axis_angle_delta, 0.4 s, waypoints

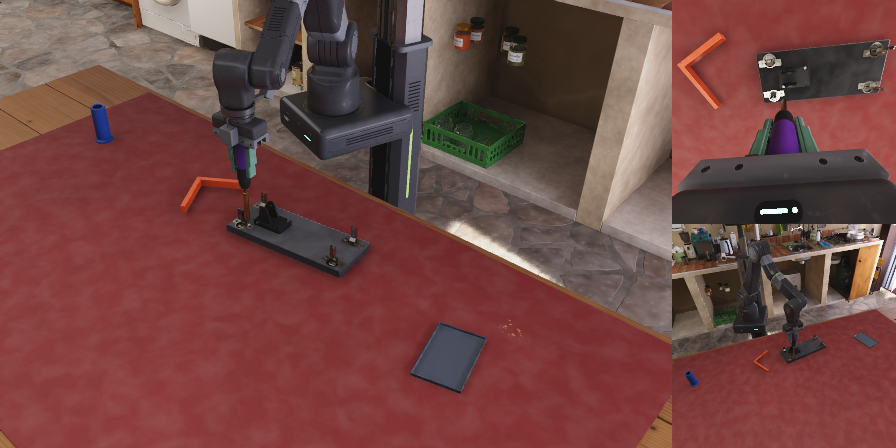R 471 349 180, 0 0 -100, -46 89 0, 30. Base. Camera 933 1578 971, -40 -71 -59, -87 49 0

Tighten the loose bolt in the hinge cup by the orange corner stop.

position: -1.1 0.8 -1.2; rotation: -0.90 -0.44 0.00 6.2; gripper: 0.0
base: 0.0 0.0 0.0
